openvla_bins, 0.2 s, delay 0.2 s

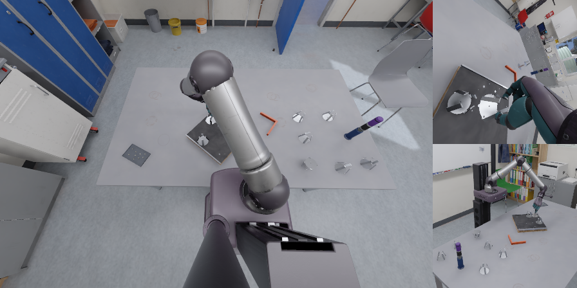R -2 -185 838, 15 64 75, 88 -44 20, 23, tips 15 20 124, 15 70 125, 6 45 63, -10 43 56, -22 42 51. Base. Camera 849, 0 -41 -91

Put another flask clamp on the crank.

140 125 146 128 137 147 20 128 128 128 128 128 128 128 128 128 128 128 128 128 128 128 128 128 128
